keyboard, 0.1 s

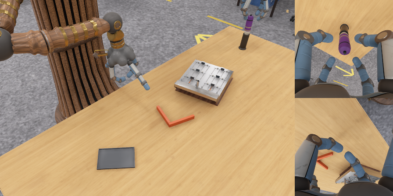R -95 739 940, 15 99 -1, 71 -10 69, 13, tips 0 -16 163, 146 0 158, 0 16 163, -146 0 157. L 616 645 1430, 2 100 -1, -82 1 -57, 79, tips 0 49 179, 50 0 178, 0 -49 179, -49 0 179. Base. Camera 1630, 0 68 74, 100 0 0

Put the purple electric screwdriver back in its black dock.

L> d1 r11 x1
